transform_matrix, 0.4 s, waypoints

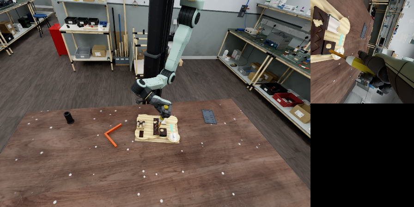R 223 -521 968, 66 -60 -46, 61 78 -14, 0, tips 80 115 95, 28 41 85, 7 39 69, -16 37 60. Base. Camera 347 -1039 1592, -28 68 -68, 89 45 9
matrix: -0.446 0.610 0.655 0.223 0.189 0.780 -0.596 -0.521 -0.875 -0.142 -0.463 0.968; gripper: 0.000; thumb: 0.080 0.115 0.095; index: 0.028 0.041 0.085; middle: 0.007 0.039 0.069; ring: -0.016 0.037 0.060
base: 0.000 0.000 0.000

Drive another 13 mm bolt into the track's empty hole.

matrix: -0.361 0.637 0.681 0.193 0.186 0.765 -0.617 -0.558 -0.914 -0.096 -0.394 0.955; thumb: 0.079 0.114 0.096; index: 0.028 0.041 0.082; middle: 0.006 0.042 0.068; ring: -0.016 0.042 0.058
